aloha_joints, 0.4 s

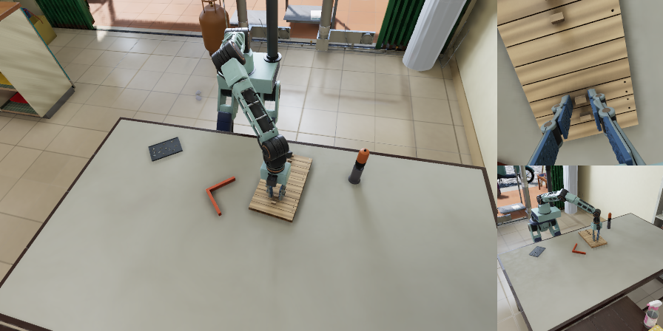R joints -9 65 34 62 -35 63 51, 610 282 42, 0 1 -100, 13 99 1, 30. Torso joints 313. Base. Camera 1196 396 1025, -57 -20 -80, -24 97 -8
[-0.161, 1.131, 0.602, 1.079, -0.613, 1.092, 0.885, 0.22, 0.313, 0.000, 0.000, 0.000]

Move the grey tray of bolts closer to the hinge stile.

[-0.137, 1.060, 0.610, 1.122, -0.587, 1.118, 0.892, 0.22, 0.313, 0.000, 0.000, 0.000]
